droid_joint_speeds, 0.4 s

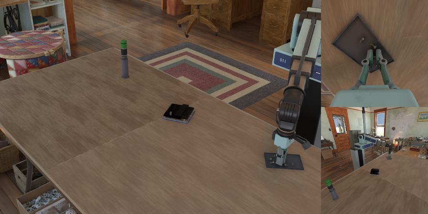R joints -25 73 63 63 0 -73 108, 559 241 18, 1 1 -100, 99 11 1, 8. Torso joints 685. Base. Camera 1782 924 1040, -56 -66 -50, -76 65 -1

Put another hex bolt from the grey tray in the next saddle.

[0.06, 0.08, -0.016, -0.016, 0.04, -0.03, -0.03, 0.93, 0.000, 0.000, 0.000, 0.000]
